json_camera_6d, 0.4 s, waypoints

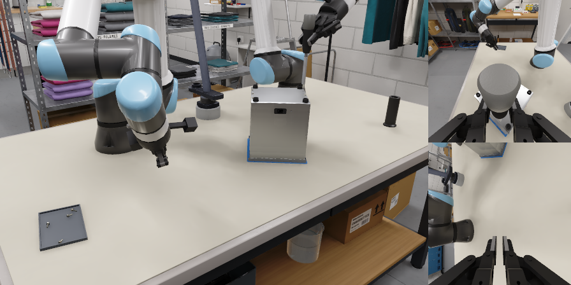R -130 21 922, 0 37 93, 31 88 -36, 10. L 287 -318 1162, -66 72 -22, -59 -31 74, 29. Camera 521, 0 -92 -39
{"right": {"position": [-0.130, 0.021, 0.922], "rotation": [0.952, -0.285, 0.110, 0.306, 0.883, -0.357], "gripper": 0.010}, "left": {"position": [0.287, -0.318, 1.162], "rotation": [-0.465, -0.619, -0.633, -0.593, -0.312, 0.742], "gripper": 0.029}}

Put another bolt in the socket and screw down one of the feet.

{"right": {"position": [-0.167, 0.045, 0.900], "rotation": [0.994, 0.040, -0.098, -0.087, 0.841, -0.535], "gripper": 0.010}, "left": {"position": [0.287, -0.318, 1.161], "rotation": [-0.465, -0.619, -0.633, -0.593, -0.313, 0.742], "gripper": 0.019}}
